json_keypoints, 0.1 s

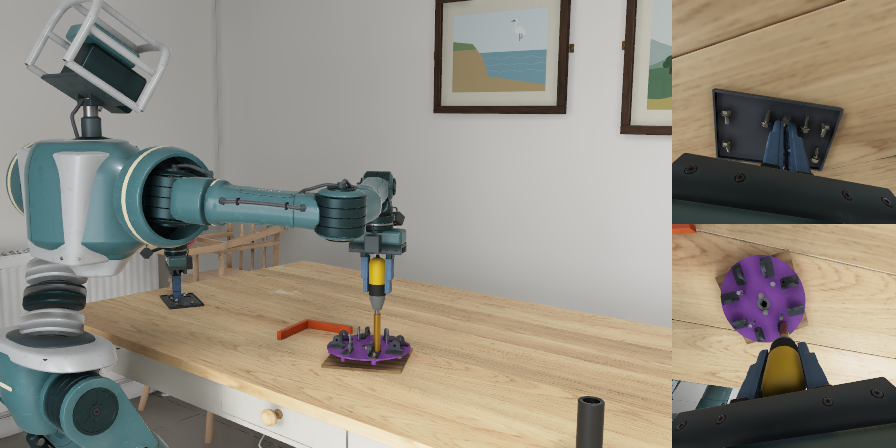R 458 -362 175, 0 0 -100, 41 -91 0, 36. L 517 424 15, 1 0 -100, 48 88 0, 4. Base. Camera -783 -1405 543, 72 68 -14, 68 -73 0
{"right": {"points": [457.5, -362.5, 295.2, 446.6, -336.7, 175.2, 469.2, -387.5, 175.1]}, "left": {"points": [516.4, 424.9, 135.1, 522.8, 435.0, 15.1, 511.3, 414.0, 15.1]}, "base": [0.0, 0.0, 0.000]}

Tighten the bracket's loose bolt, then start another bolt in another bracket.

{"right": {"points": [458.0, -362.4, 290.4, 454.4, -352.7, 170.4, 462.6, -371.0, 170.3]}, "left": {"points": [516.7, 424.8, 133.1, 521.6, 433.0, 13.0, 512.1, 415.5, 13.1]}}
